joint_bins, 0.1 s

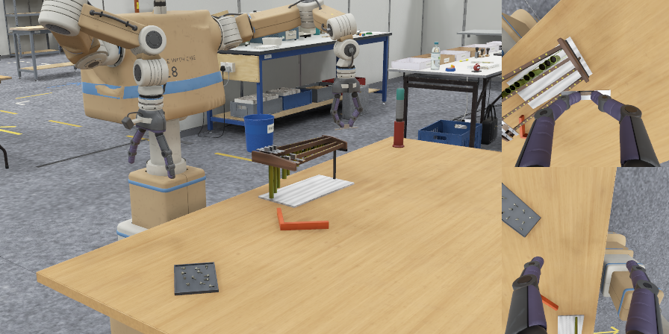R joints 124 45 -130 125 -67 16 -17, 303 -317 216, -10 0 -100, -100 -1 10, 126, tips 0 -74 146, 0 74 147. L joints 112 50 -120 90 -76 13 5, 410 416 207, 1 0 -100, 55 84 1, 13, tips 0 16 146, 0 -13 146. Torso joints 538. Base. Camera 1501 -1329 640, -63 73 -27, 76 65 -3

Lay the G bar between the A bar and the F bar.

128 128 128 128 128 128 128 255 128 128 128 128 128 128 126 121 132 137 129 126 128 0 128 128 128 128 128 128 128 128 128 128
